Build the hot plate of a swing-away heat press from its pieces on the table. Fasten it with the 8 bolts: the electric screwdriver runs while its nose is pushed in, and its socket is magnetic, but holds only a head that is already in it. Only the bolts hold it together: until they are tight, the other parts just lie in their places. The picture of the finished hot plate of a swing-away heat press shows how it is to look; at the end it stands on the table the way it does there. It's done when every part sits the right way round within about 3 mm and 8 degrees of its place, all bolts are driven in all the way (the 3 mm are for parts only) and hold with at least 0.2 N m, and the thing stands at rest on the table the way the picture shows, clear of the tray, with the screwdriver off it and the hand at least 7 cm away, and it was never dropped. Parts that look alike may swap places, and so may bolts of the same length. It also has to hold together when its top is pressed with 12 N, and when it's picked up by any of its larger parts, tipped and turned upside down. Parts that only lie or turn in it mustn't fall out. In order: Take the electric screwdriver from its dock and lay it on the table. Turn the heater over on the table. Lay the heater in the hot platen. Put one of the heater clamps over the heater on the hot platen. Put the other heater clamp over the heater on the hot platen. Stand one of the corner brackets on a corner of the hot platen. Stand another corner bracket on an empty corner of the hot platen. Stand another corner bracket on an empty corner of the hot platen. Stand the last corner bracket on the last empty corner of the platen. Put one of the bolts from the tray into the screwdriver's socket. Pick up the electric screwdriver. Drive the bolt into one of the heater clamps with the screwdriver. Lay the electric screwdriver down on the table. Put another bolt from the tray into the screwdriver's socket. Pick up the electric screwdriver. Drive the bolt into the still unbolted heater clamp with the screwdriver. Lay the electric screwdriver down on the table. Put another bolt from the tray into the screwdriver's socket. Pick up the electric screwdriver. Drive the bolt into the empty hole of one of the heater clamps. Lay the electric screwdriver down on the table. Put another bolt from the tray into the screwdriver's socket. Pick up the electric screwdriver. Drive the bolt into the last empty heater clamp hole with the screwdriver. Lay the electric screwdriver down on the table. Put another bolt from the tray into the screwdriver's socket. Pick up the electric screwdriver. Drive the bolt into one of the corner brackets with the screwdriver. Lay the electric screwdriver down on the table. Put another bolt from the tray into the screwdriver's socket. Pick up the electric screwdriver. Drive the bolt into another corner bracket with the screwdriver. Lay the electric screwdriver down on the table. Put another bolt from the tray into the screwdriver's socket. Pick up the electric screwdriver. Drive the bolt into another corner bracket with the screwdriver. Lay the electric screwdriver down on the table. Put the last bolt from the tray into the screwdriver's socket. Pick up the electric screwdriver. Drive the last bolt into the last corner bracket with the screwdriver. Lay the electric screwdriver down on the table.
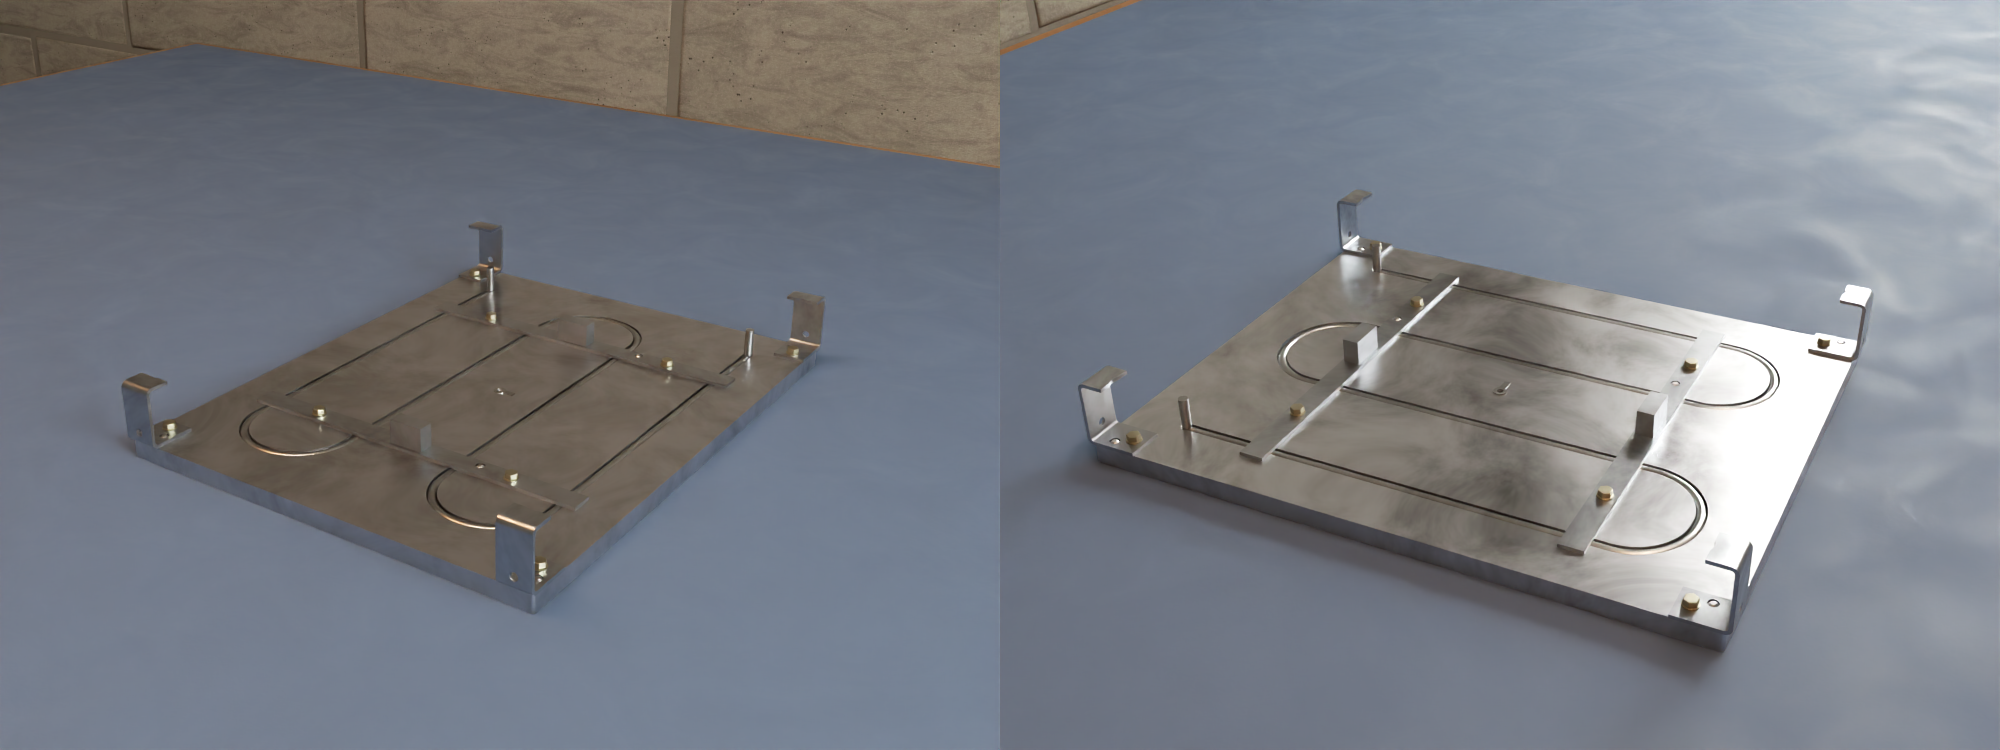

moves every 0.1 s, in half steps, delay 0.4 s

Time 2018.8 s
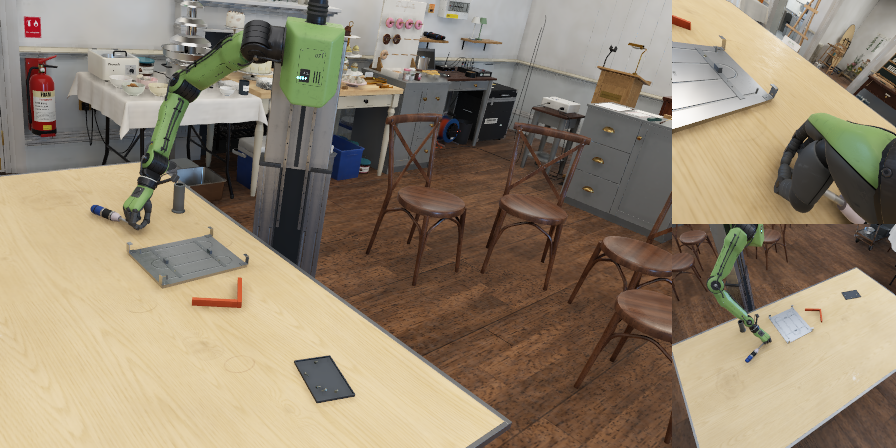C524 R375723690509600496457501410000t518539606i520552608m506545564r490542557e390618758

hold
hold
hold
hold
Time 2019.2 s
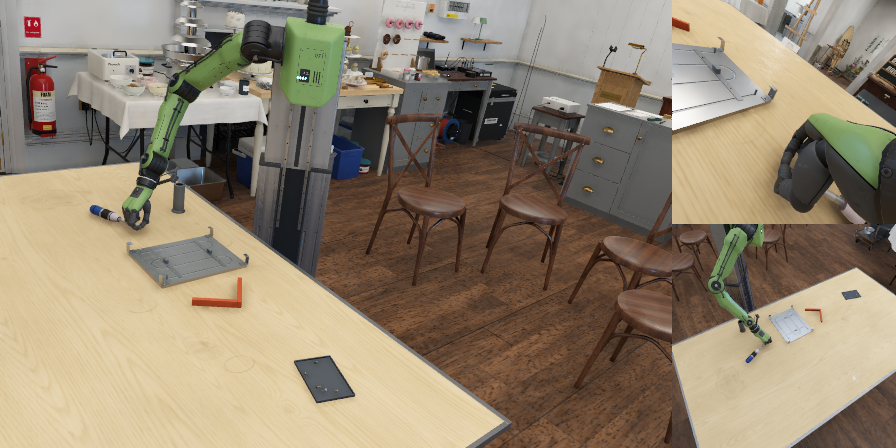C524 R374723689509599495457500410000t518539606i520552608m506545564r490542557e390619757

R502500500502500502500
R504500499504500503500
R506500499503500505500
R507500497
R507500497502500502500
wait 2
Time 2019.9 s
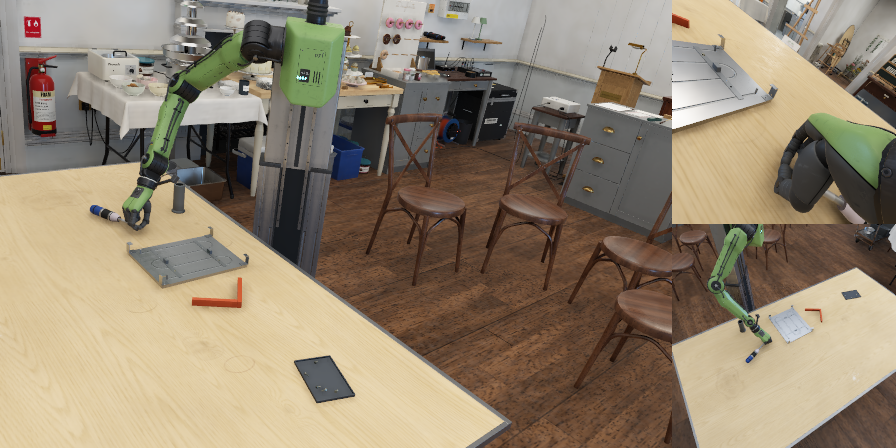C524 R375723689508600497456501410000t518539606i520552608m506545564r490542557e390619757

hold
hold
Rt501503499
Rt500501499i500499499
